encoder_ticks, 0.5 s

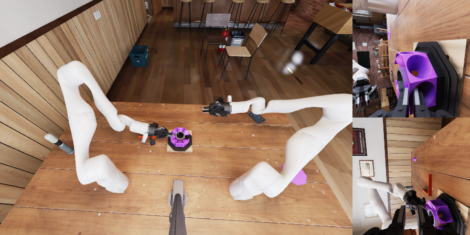R joints -51 71 -55 105 -33 50 41, 487 -167 184, 0 98 -18, 0 -18 -98, 18. L joints -23 62 -23 134 -89 46 -75, 349 73 80, 1 -92 -39, 0 39 -92, 6. Camera -85 4 819, 62 3 -79, 5 -100 0
1466,2860,1425,3237,1671,2618,2516,18,1783,2758,1788,3572,1035,2567,1191,6

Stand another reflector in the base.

1466,2860,1425,3237,1671,2618,2516,18,1786,2764,1788,3569,1031,2567,1195,0
